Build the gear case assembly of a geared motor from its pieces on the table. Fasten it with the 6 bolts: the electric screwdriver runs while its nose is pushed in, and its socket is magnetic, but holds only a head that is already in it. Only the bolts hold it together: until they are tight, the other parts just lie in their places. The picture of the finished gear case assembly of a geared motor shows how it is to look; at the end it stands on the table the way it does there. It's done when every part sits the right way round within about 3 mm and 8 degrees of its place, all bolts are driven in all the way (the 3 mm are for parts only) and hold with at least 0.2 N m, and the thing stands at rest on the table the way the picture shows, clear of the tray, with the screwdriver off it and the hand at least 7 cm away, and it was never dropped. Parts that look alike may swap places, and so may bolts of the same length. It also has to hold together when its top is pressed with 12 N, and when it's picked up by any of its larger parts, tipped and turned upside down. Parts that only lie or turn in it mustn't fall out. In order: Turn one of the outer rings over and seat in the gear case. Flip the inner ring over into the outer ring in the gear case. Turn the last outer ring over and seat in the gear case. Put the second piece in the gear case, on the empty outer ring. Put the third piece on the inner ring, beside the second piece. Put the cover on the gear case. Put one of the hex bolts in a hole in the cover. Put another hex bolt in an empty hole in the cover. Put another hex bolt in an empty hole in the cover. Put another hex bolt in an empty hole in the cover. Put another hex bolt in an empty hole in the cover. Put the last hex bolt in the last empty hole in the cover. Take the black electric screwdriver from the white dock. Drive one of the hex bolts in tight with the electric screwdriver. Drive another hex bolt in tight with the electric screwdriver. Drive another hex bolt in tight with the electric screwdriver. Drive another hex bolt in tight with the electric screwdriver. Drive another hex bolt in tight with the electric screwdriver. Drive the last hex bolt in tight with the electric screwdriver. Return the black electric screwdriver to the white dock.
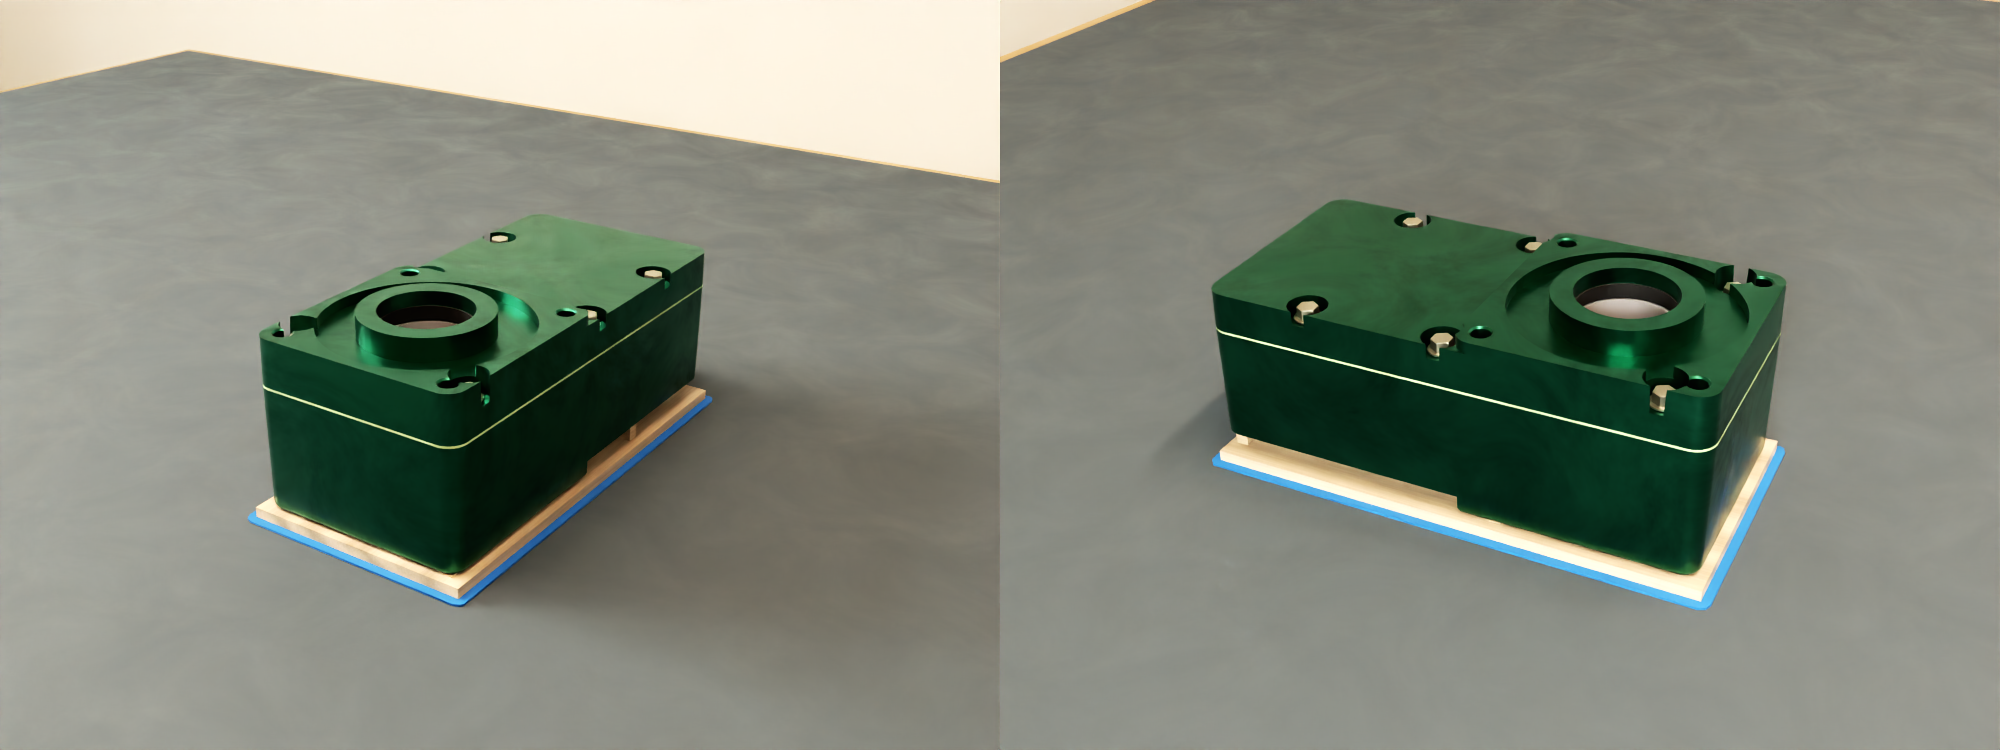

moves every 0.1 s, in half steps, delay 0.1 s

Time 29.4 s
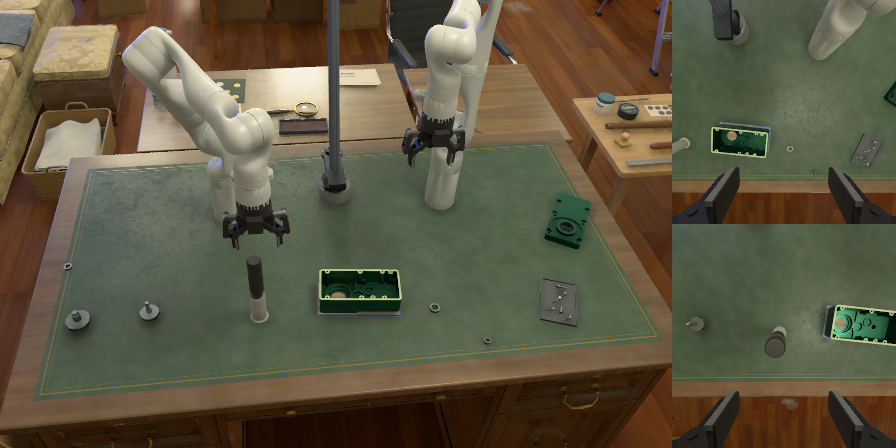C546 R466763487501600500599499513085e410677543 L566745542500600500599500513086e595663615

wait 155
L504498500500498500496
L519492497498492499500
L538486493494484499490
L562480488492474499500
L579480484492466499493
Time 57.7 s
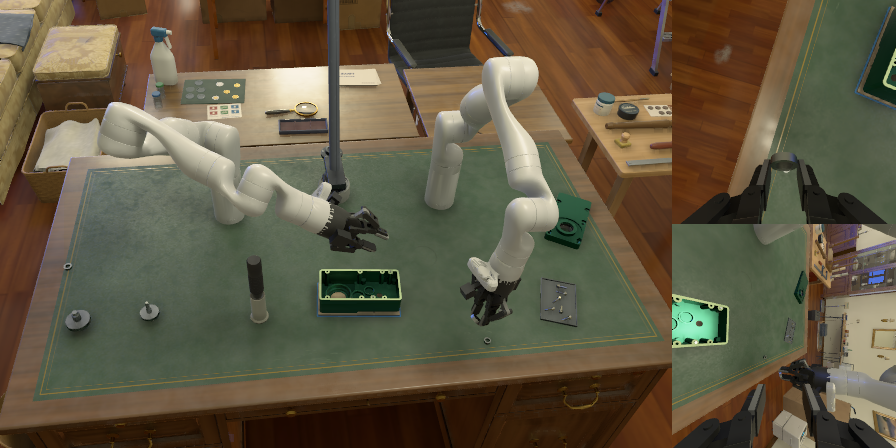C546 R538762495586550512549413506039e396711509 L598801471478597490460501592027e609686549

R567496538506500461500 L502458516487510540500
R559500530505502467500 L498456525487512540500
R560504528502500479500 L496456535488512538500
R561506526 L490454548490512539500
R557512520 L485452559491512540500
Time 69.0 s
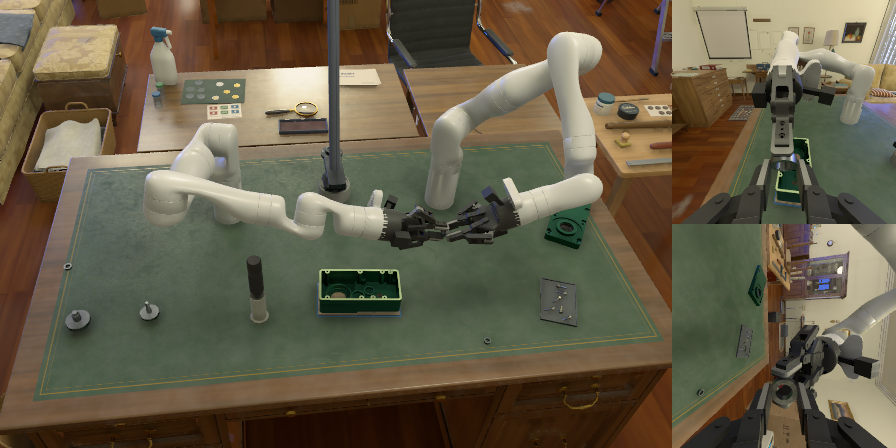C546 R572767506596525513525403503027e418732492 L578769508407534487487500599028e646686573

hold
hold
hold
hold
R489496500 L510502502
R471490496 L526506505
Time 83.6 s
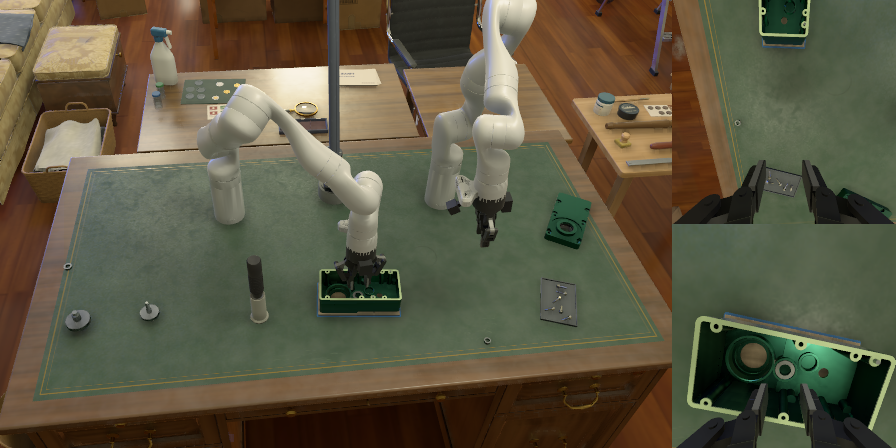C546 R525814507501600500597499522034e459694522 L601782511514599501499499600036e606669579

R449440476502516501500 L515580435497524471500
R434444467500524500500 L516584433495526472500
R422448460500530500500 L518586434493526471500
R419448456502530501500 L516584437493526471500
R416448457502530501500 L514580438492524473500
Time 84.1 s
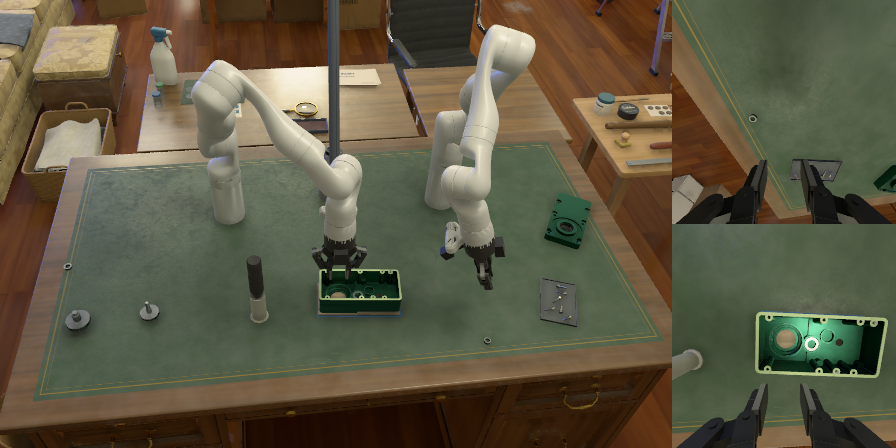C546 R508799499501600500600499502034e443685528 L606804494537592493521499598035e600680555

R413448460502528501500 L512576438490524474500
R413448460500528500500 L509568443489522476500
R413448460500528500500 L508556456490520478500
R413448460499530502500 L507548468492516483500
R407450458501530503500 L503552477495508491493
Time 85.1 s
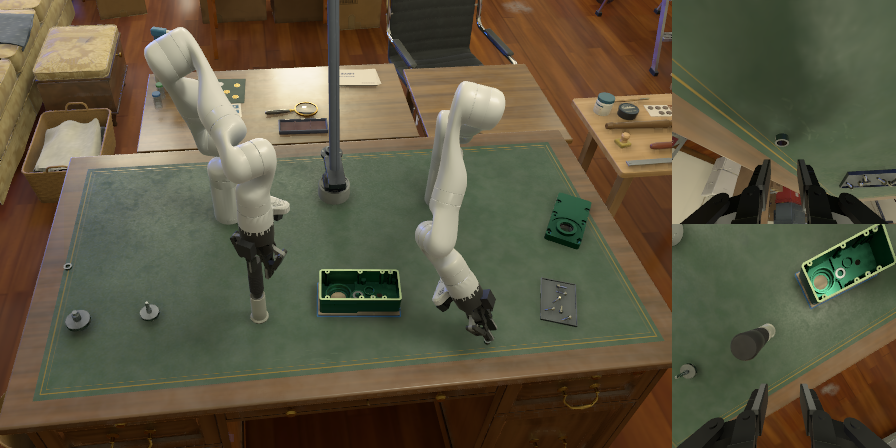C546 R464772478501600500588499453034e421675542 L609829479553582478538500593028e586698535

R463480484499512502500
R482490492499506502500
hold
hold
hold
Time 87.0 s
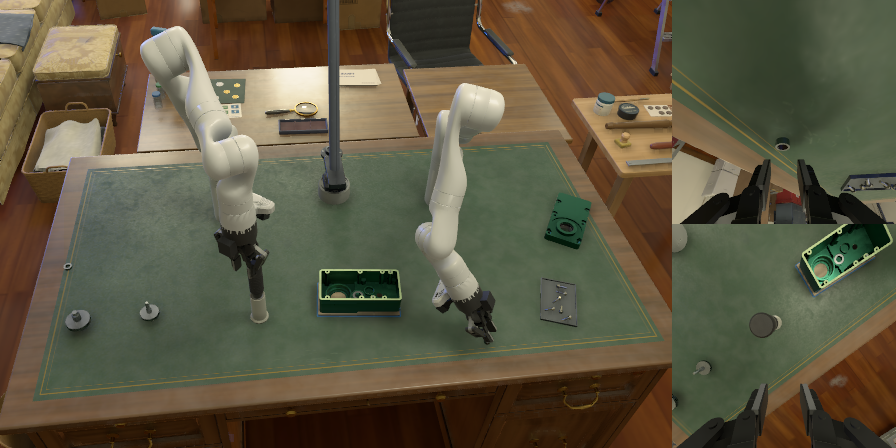C546 R458769476501600500585499448034e420675543 L609832479553582478538500593028e585699533

L499518497
L498516499
L498512499
hold
L501502498
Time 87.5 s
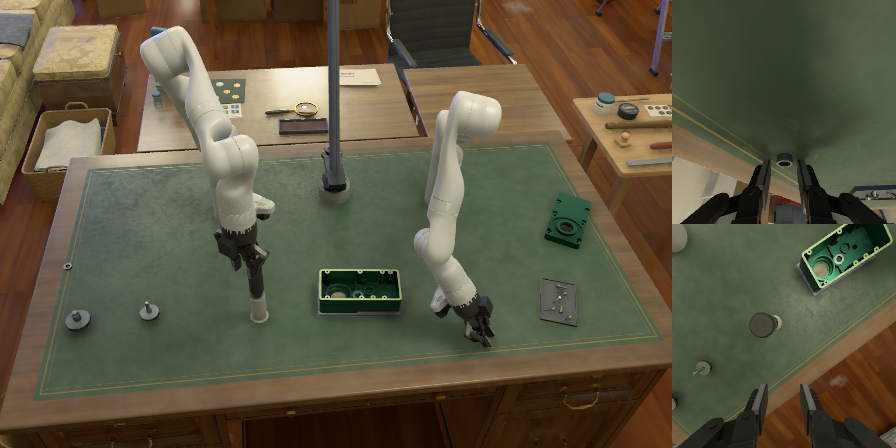C546 R458769476501600500585499448034e420675543 L609835478553582478538500592028e584702531

hold
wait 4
L500500500500500500484
hold
hold
hold
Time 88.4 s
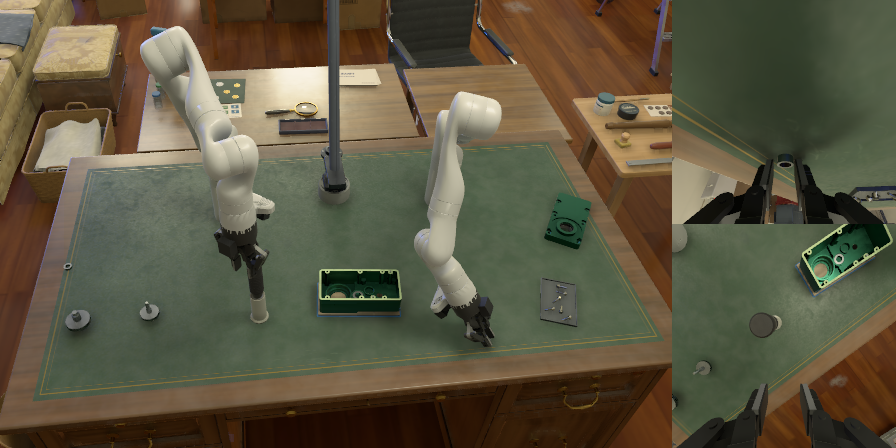C546 R458769476501600500585499448034e420675543 L609835478553582478538500592016e584702531

hold
hold
L500500500500500500495
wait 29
R501500498 L500498500
R515500496498498495500 L499484502
R534500491495494491500 L500466504
R559498484490490483500 L503454508
R580496476486486477500 L509456515501500503500
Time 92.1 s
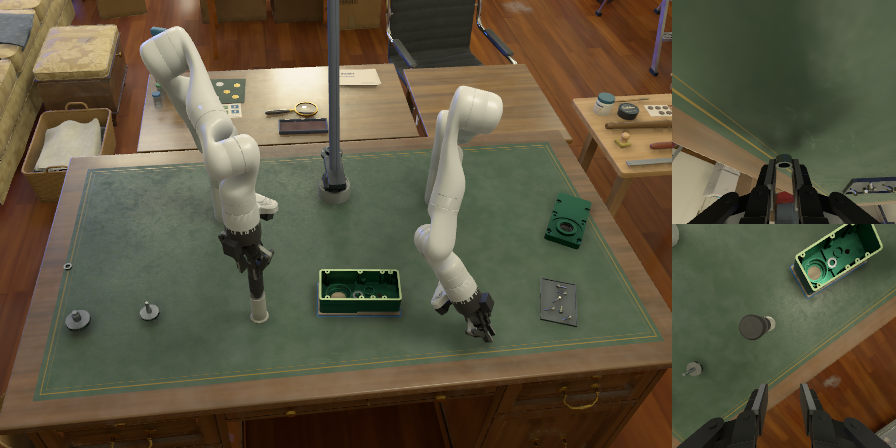C546 R465769474507600497587492452034e419675542 L610830479553582478538500592016e585698535

R593494472484484471500 L514462519505496513500
R601494474486482468500 L516468522510492526500
R601492472486482468500 L520468528514488534500
R603492473486482466500 L522462536515488537500
R605492480486482466500 L526458542514488539500
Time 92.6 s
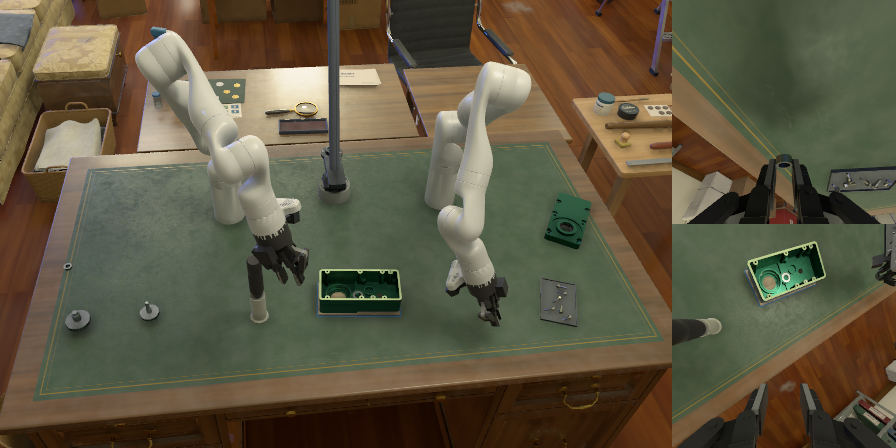C546 R491768467535593488587463468034e417678538 L614820486536593488532500595016e604688545

R599494488489484465500 L527458542513490540500
R594492499489484465500 L528460541513490540500
R586492509491482466500 L526460542511488540500
R587490520492482464500 L518458538511488540500
R586490528494482465500 L511460535510488542500
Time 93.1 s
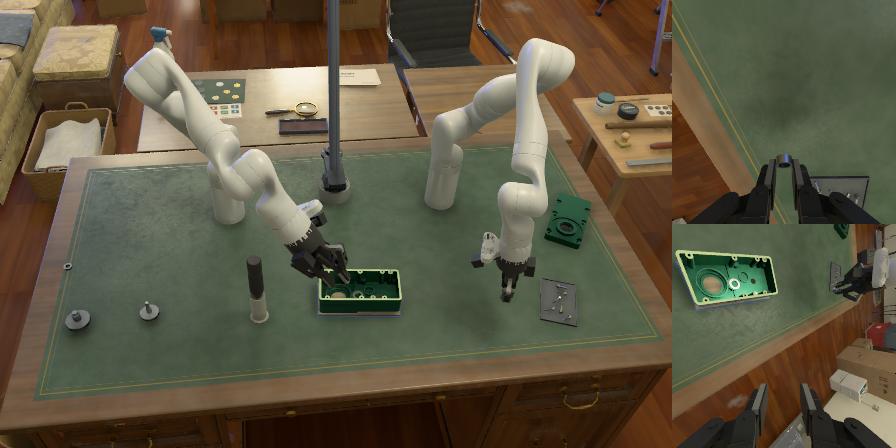C546 R515766468562578489576437485034e410685530 L620809497504600499523501597016e628683561

R586490544494482463500 L504460530509488541500
R585492556494482463494 L501462529509488541500
R577494568496482463500 L493458525509490541500
R571490577498482464500 L492458523509490541500
R568490580501482463500 L485454520506488542500
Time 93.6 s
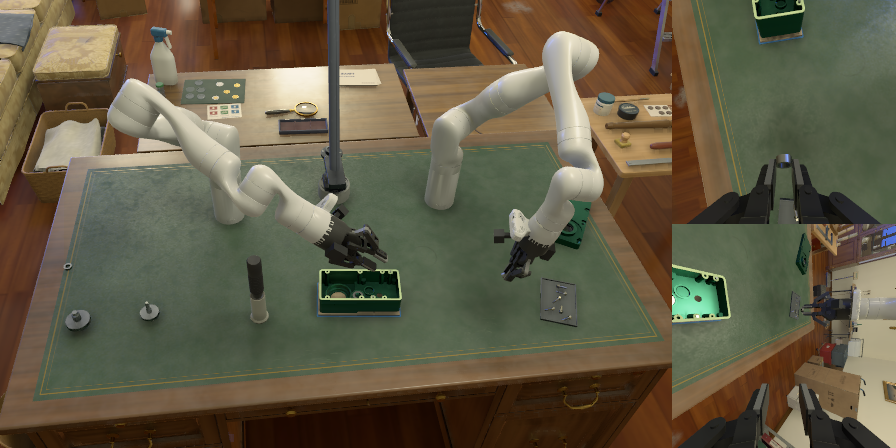C546 R536763483584554498554416499028e401698517 L619798504470595503513500599016e645686572

R568492580501482463500 L478456516506488542500
R561494570502484464500e481626418 L471454511504488541500
R554494561502484466500 L466456509504490541500
R548498545502488475500e508614436 L464456508501490542500
R550502541502492486500 L457456508501490542500
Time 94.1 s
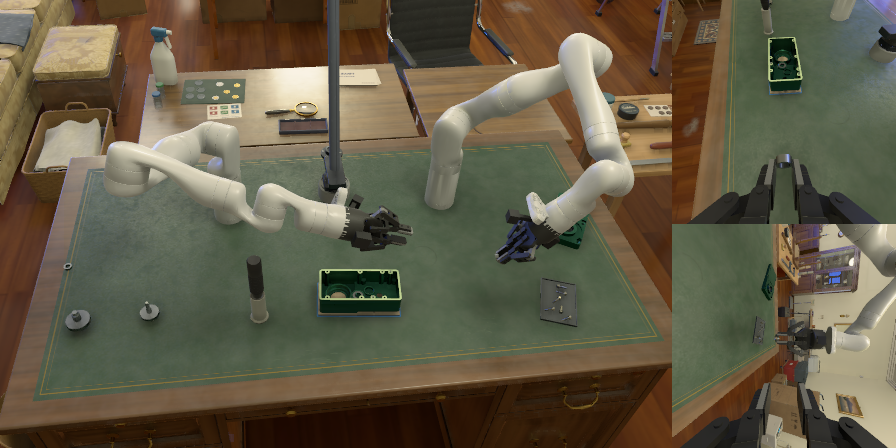C546 R551762499595529511529404503028e398726499 L612787508438579501503501600016e656692578

R552506531501496494500 L451456507501488542500e547532527
R553510523 L446456505500488541500
R545512513 L446458503500488541500
R532510507 L450458500498488540500
R517506501 L457464499498488540500
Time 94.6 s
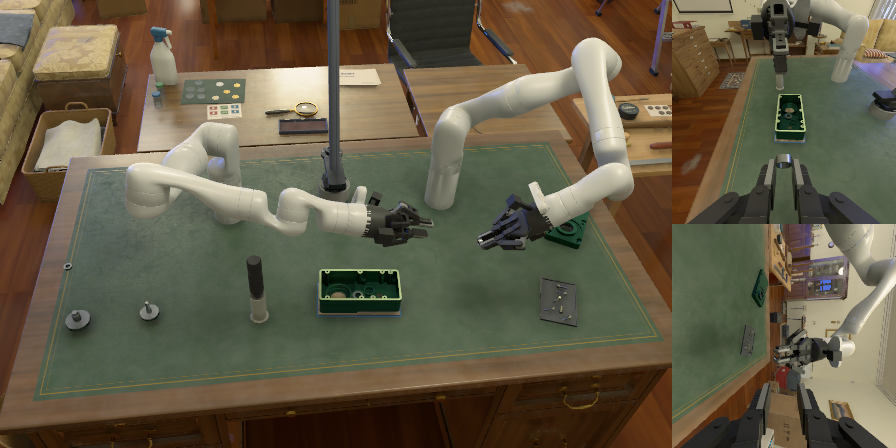C546 R563764505596526513526403503028e410729495 L598775509415553493492500600016e667699584

L461470499496490540500
L460476498496492529500
L454478500498496514500
L447482497500498504500
L441490494
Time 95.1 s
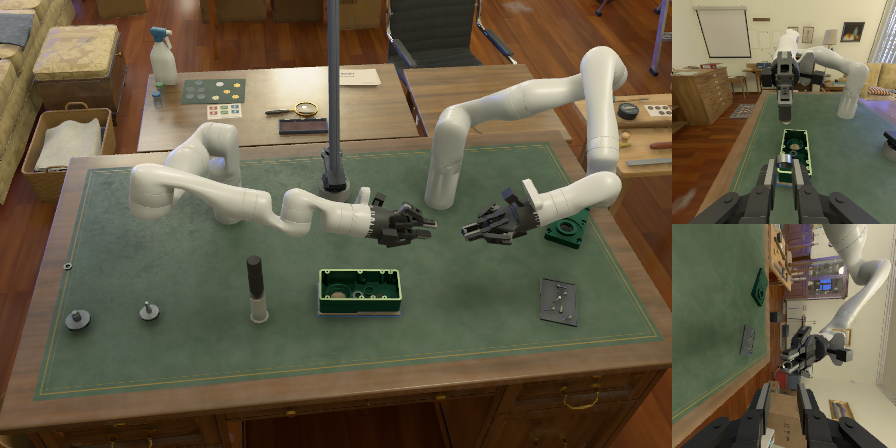C546 R564764505596526513526403503028e410730494 L587769508407534488487500599016e672704586

L450496496
L464498498
L482498497
L492500499
L500500500
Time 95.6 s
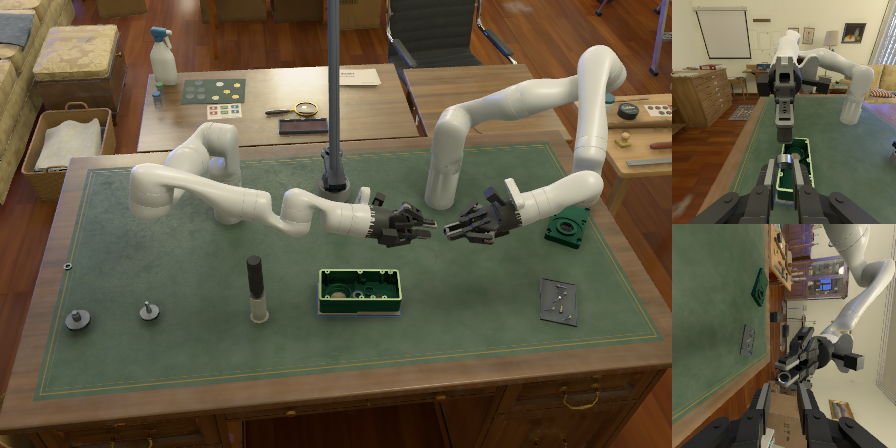C546 R564764505596526513526403503028e410730495 L578768507407534487487500599016e670703584

hold
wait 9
R504500500
R515504500501498498500
R527506503503494499500
R530508502503494499500
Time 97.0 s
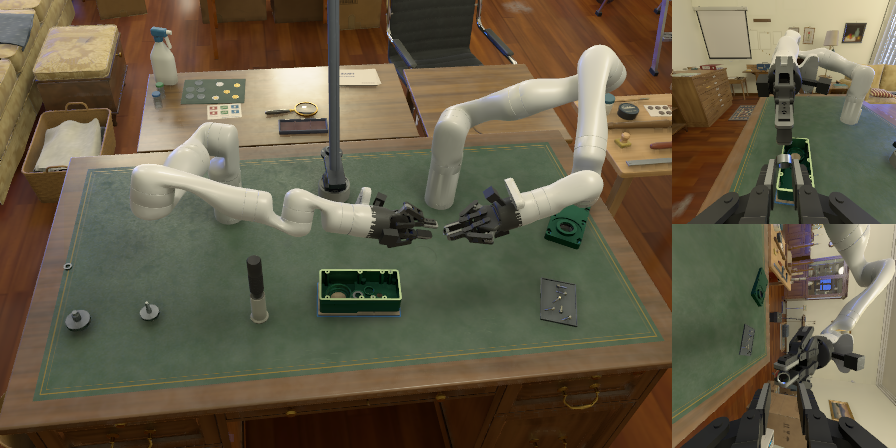C546 R566765505596526514525403503028e413732493 L578768507407534487486500599016e670703584

R529504499
R523508501
R518506503
R510504502500500500500
hold
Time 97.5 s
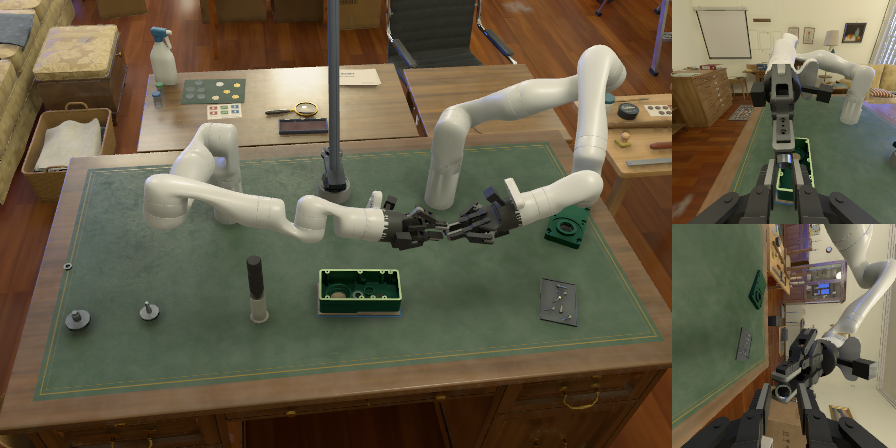C546 R572767506595525516525403503028e419734491 L578768507407534487487500599016e670703584

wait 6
R498500499
hold
R496500498
hold
hold
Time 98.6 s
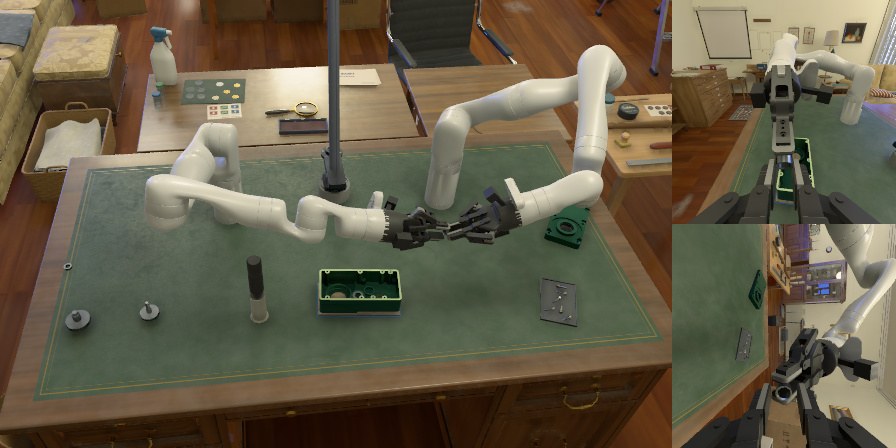C546 R572766506595525516525403503028e418734492 L578768507407534487487500599016e670703584

hold
hold
hold
hold
hold
hold
hold
R502500501
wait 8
R500500500500500500485
hold
hold
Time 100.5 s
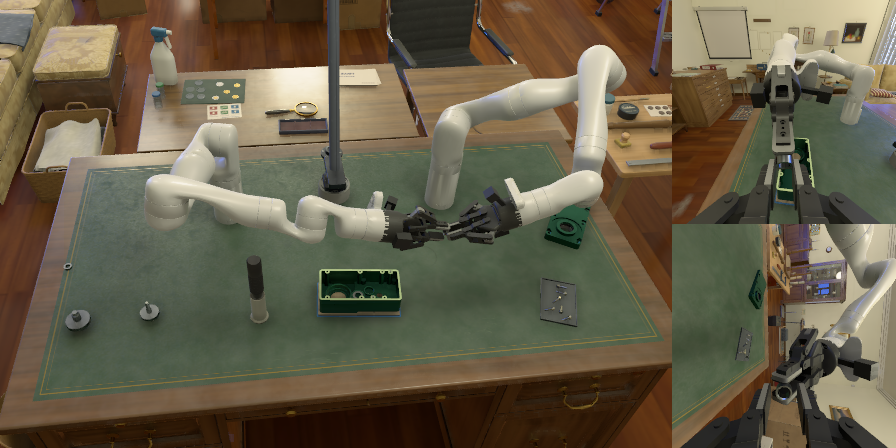C546 R572767506595525516525403503028e418734492 L578768507407534487487500599016e670703584

hold
hold
hold
R501500498500500500495
hold
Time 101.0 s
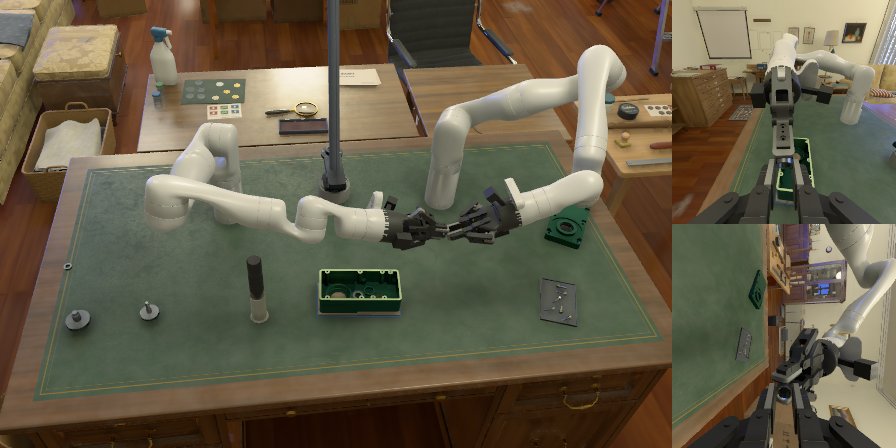C546 R572767506595525516525403503016e418734491 L578768507407534487486500599016e670703584

hold
R500500500
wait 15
L500500500500500500515
L500500500500500500512
hold
hold
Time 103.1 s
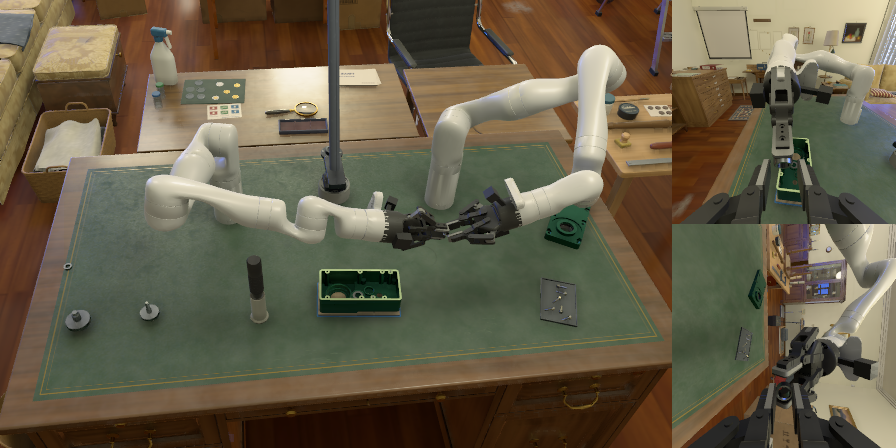C546 R572767505595525516525403503016e418735491 L578768507407534487486500599029e670703584

R498500499
R486496496 L514504502
R471492492 L533510504
R461490485499500506500 L555518509
R457492479499498513500 L564520513
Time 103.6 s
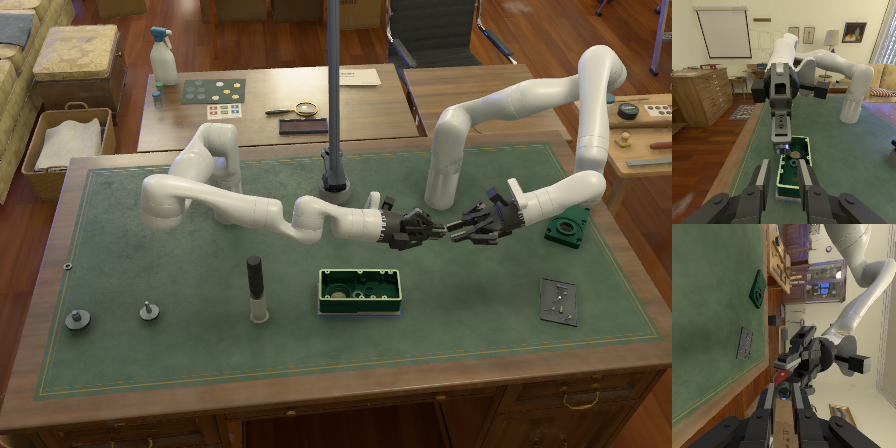C546 R568766504595525516525403503016e413733493 L583769508407534487486500599029e672704586

R452494466497496523500 L565522515501500494500
R444500454495496533500 L554520517502502486500
R441500450493496536500 L549520519502502475500
R442502453492498538500 L550522520504500467500
R444512458492498538500 L553522523505500463500
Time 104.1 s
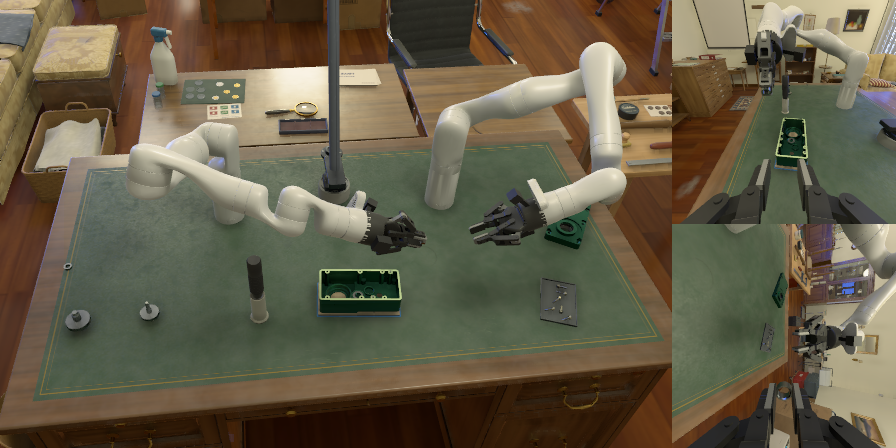C546 R555765494586548517547412508016e411714503 L598775512412546488486501599029e669699592

R449522471492498538500 L555524524506500461500
R456532485493498536500 L555526524506500461500
R464534498493498536500 L550524526506502461500
R469544511492498538500 L543526532506502461500
R473554523492498538500 L535526535504500460500
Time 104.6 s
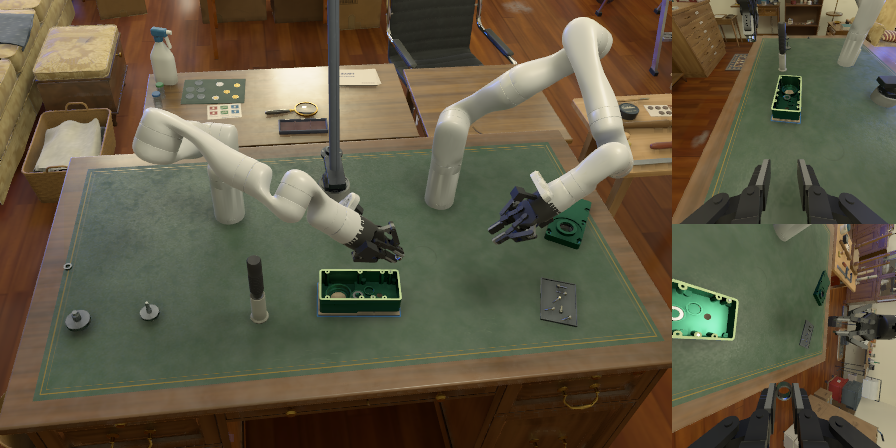C546 R543772489567573514572432514016e420700511 L612781519432573491487500599029e655685596

R474562535492498538500 L526526540504500460500
R474566539491498540500 L521526542506500461500
R473564543491498540500 L517524547506500461500
R468564543490498539500 L515524552504500460500
R468566539490498537500 L511522555504500460500
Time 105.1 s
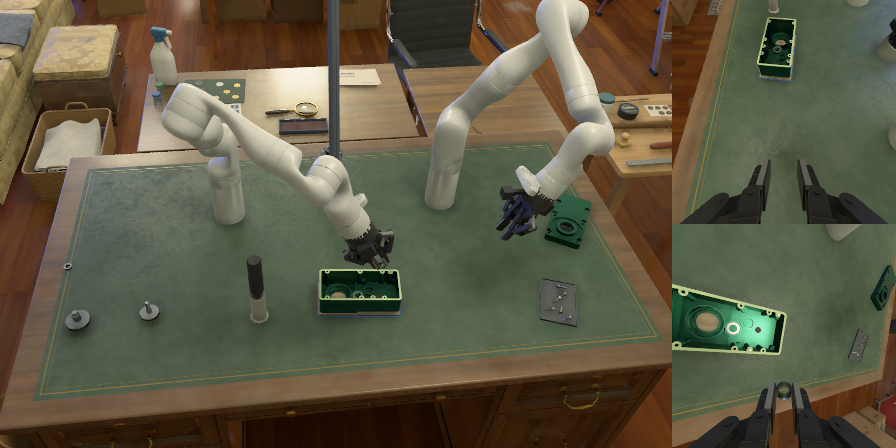C546 R535788498538592509590461519016e436692519 L618788530461592495487500599029e635672601

R471566537490496537500 L508524558506500461500
R474562530492496538500 L506522557505500463500
R479554524490498537500 L504520556505500463500
R484552517492500529500 L502514545503500468500
R488554517495498517500 L502510531502500479500
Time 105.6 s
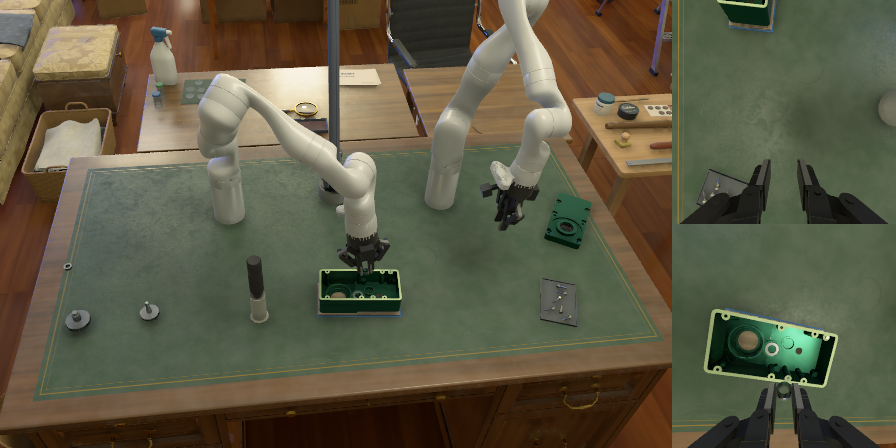C546 R528804506506600502597493523016e455692523 L620794545493600499487500599029e612665606

R490558513498498510500 L504506517502500490500
R493560512
R494560508500500500500
R495560507
R499546502
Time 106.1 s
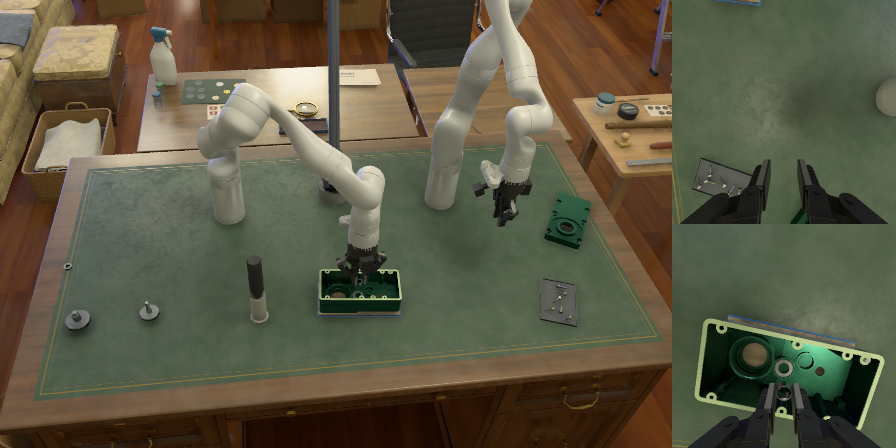C546 R526819509500600501597500523016e461697520 L620795548499600500487500599029e610665607

R499534502
R503514499
R500508500
hold
hold
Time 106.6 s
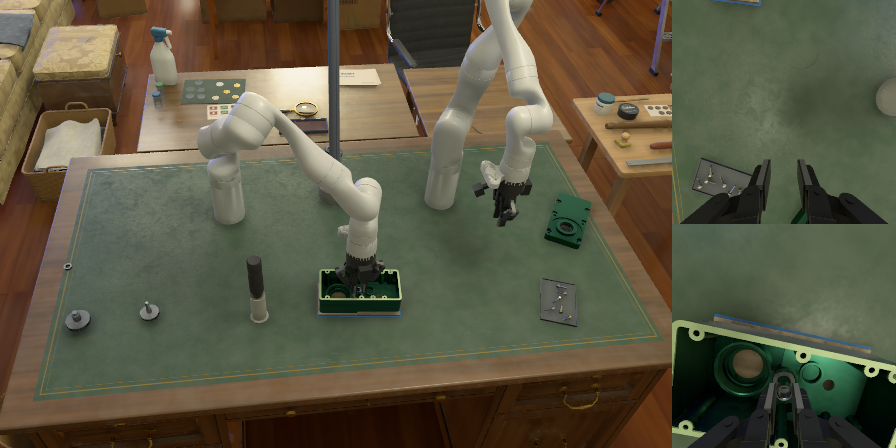C546 R526825509500600501597499524016e463700518 L620795548499600500487500599029e610665607

hold
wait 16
R500504500494500499500
R500510500488500497500
R501512503486500496500
R500508500486500496500
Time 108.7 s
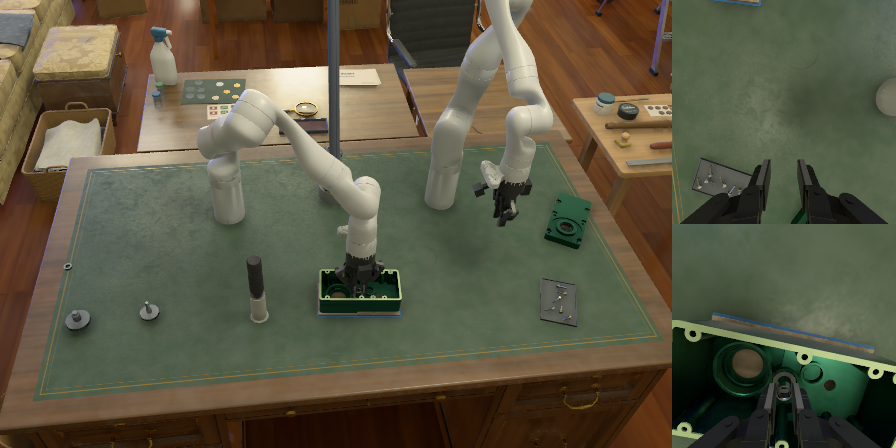C546 R526827509502600496597500523016e465698521 L620795548499600500487500599029e610665607

R501506498485500495500
R502508501481500494500
R502506501485500495500
R502502501490500498500
hold
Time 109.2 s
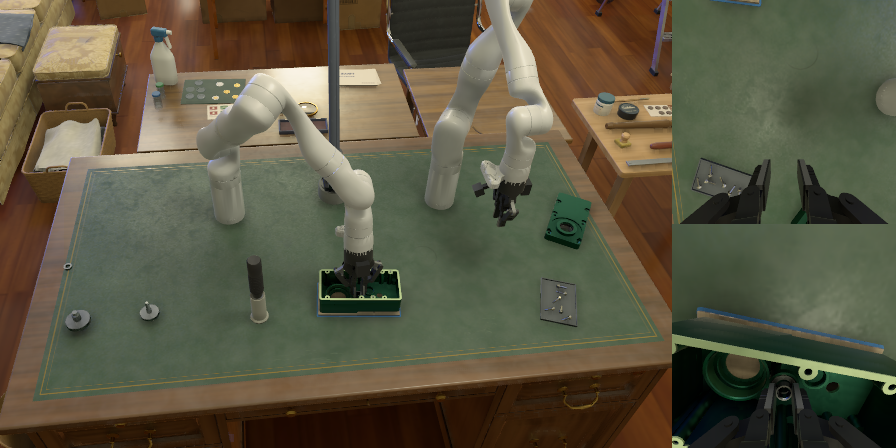C546 R527829509505598482597499523016e469693528 L620795548499600500487500599029e610665607

R502502501498500499500
R500502500
R499502502
R498502504
R498502504
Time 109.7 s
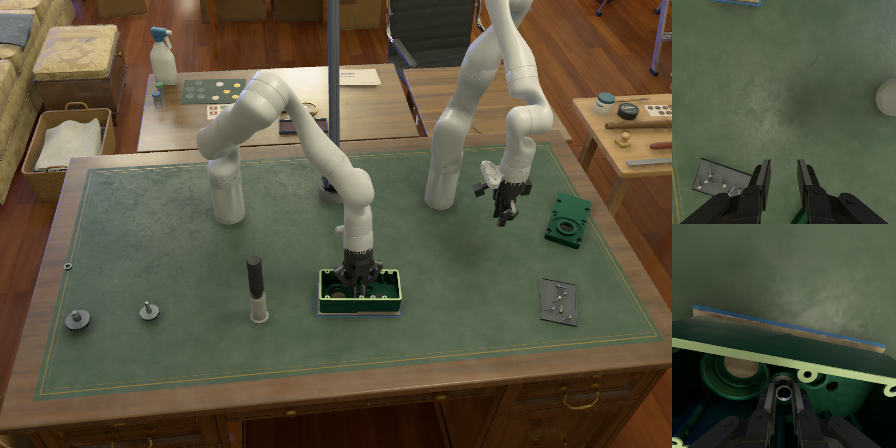C546 R527829509505598481597499523016e469693529 L620795548499600500487500599029e610665607

R498502504
hold
R500502500506500502500
R501502498512500503500
R501504498516500503500
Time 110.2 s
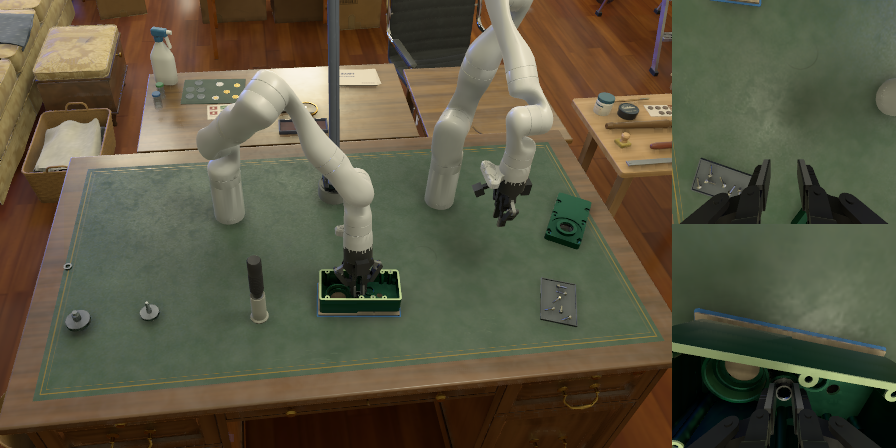C546 R526829510504598483597500523016e468694527 L620795548499600500487500599029e610665607

R502504496518500503500
R502506496518500503500
R502506496518500503500
R502506496
R502506496504500500500
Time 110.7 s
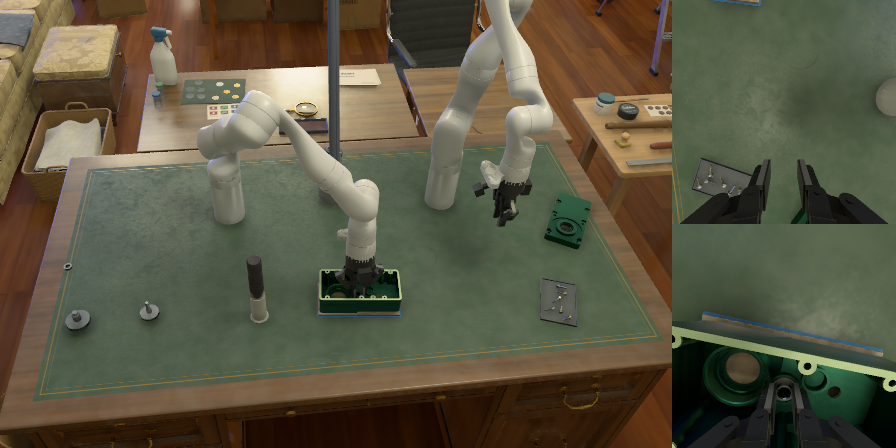C546 R526830509500600499597500523016e465702517 L620795548499600500487500599029e610665607

hold
hold
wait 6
R501504498498500499515
R501504498498500499507
hold
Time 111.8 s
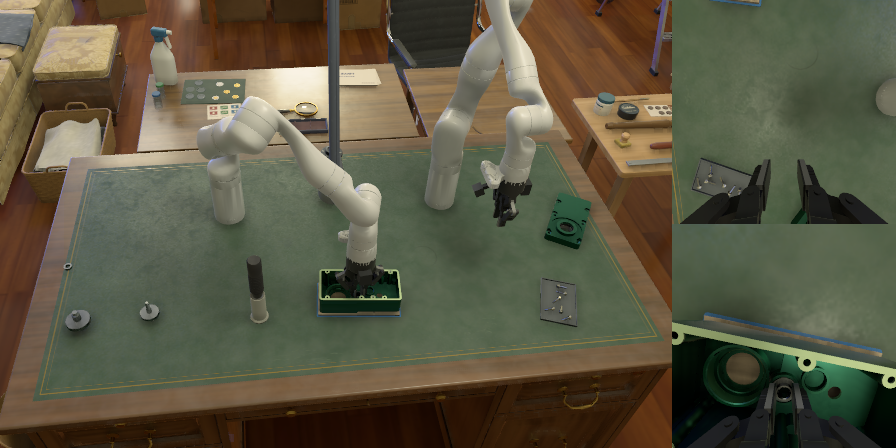C546 R527830509500600500597500523018e465702517 L620795548499600500487500599029e610665607

R498504499
hold
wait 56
R499502502
R499486502
R498464504
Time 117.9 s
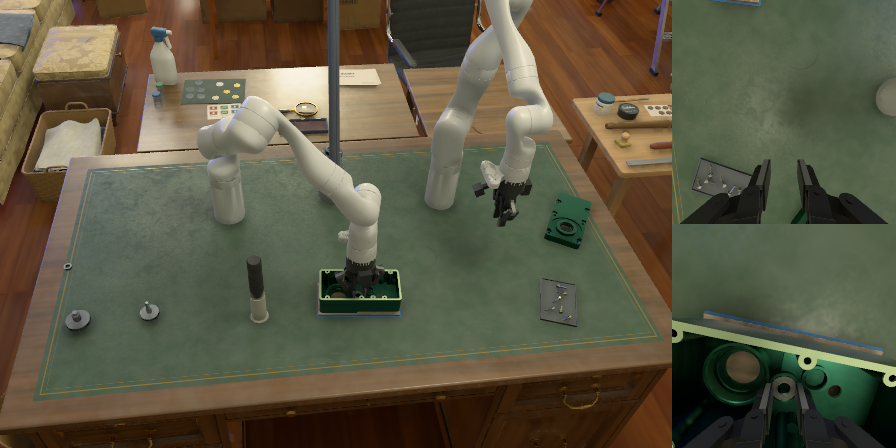C546 R526830509500600500597500523023e464701517 L620795548499600500487500599029e610665607

R497432501
R493418501
R480430500
R469454502500504500500
R454474506497516501500
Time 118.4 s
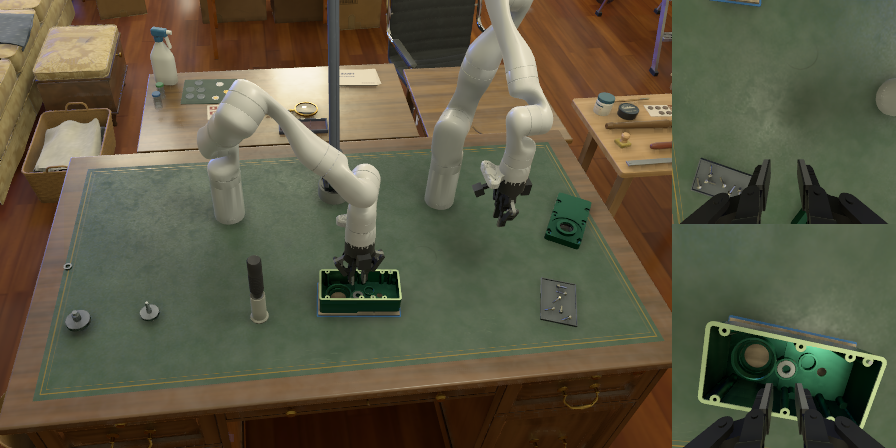C546 R524814509501600499597499523023e456692523 L620795548499600500487500599029e610665607

R442482508494528499500
R423488508492536499500
R404488506492538499503
R397490512491538500500
R395492516491538500500
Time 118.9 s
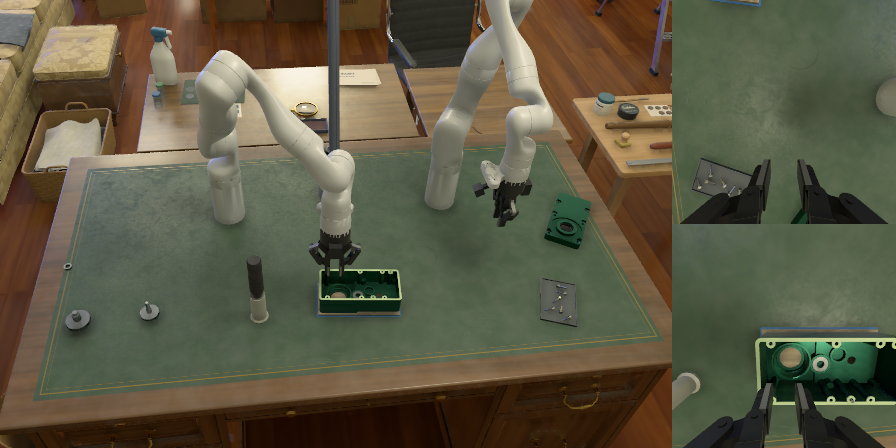C546 R504809511501600493600499496025e444679537 L620795548499600500487500599029e610665606

R394490518493538501500
R393486515492538503500
R394486513492538503500
R394488513492538503500
R392492512492538503500
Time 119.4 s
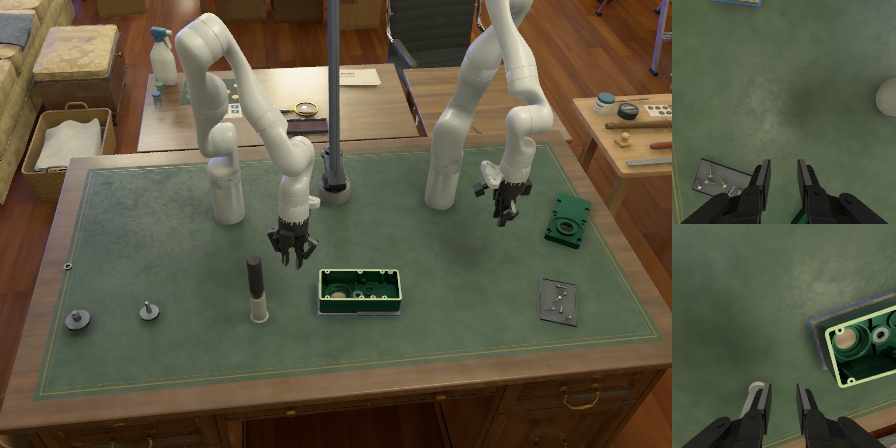C546 R476807514495599485592499462026e434669555 L620795548499600500487500599029e610665606

R395494511493538506500
R393492510493538506500
R390490511493538506500
R390492511492538508500
R391496510494538508500
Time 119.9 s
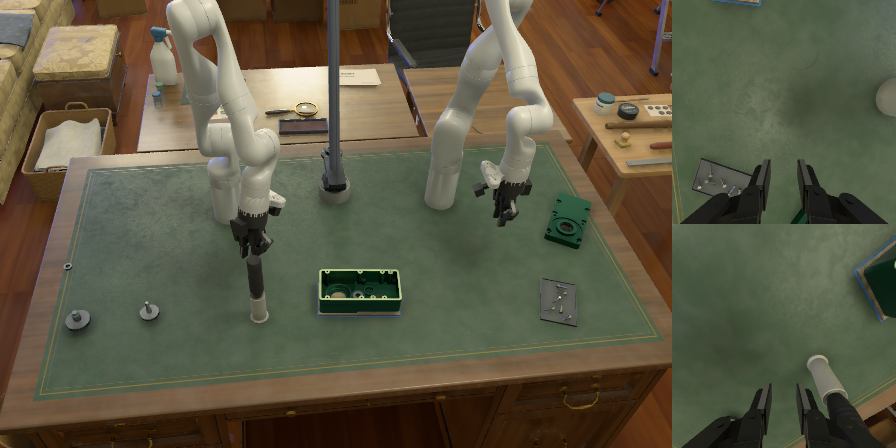C546 R448805517486597482574499433026e428665570 L620795548499600500487500599029e610665607

R392502512494538508500
R391506514494538508500
R393508515496538509500
R392506512496538509500
R393506510496538509500
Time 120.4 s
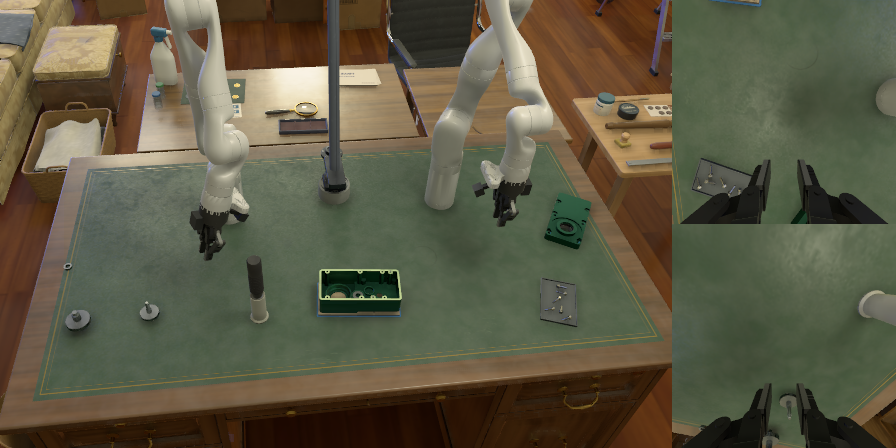C546 R420805520473595485547499411026e426664574 L620795548499600500487500599029e610665607

R393508510496538509500
R391510510498538510500
R388512513497538512500
R387516514499538513500
R389518515500538511507
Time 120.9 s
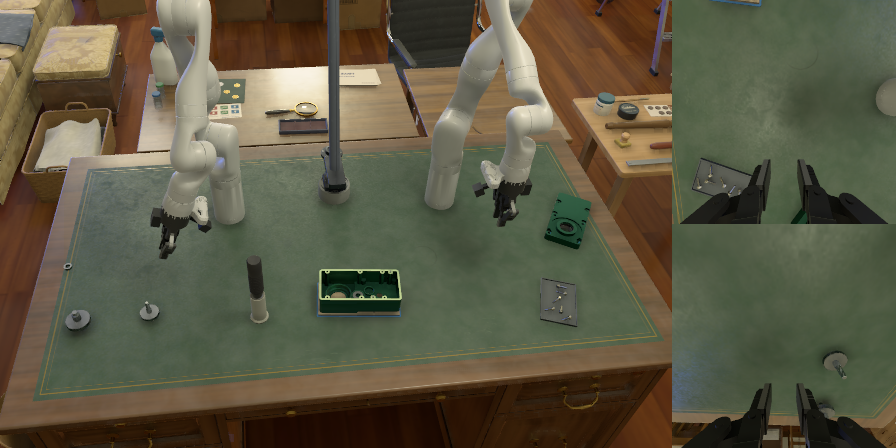C546 R391808524462592494513499401026e422666565 L620795548499600500487500599029e610665607

R392520512500538511500
R395520511500538511500
R401518512502538512500
R401514512502536512500
R398518515502536510500
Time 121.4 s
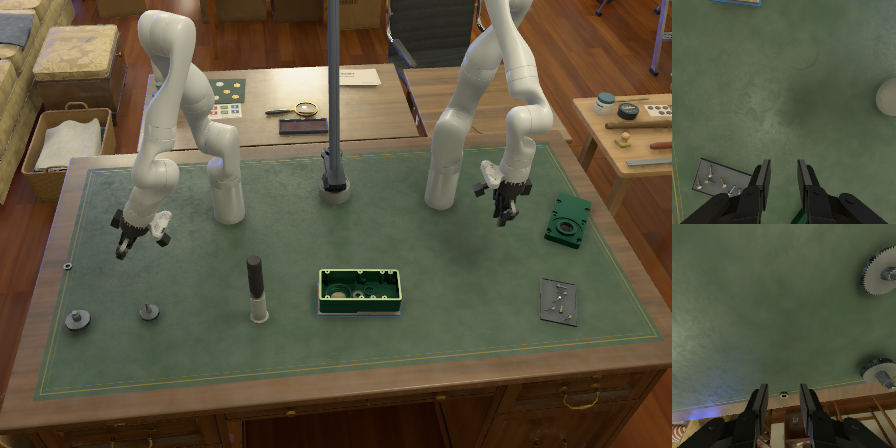C546 R364813527455589509479499402033e414672550 L620795548499600500487500599029e610665607

R394520518502538510500
R393520517504538511500
R395518516504538511500
R406518516505534509500
R419518515504530506500
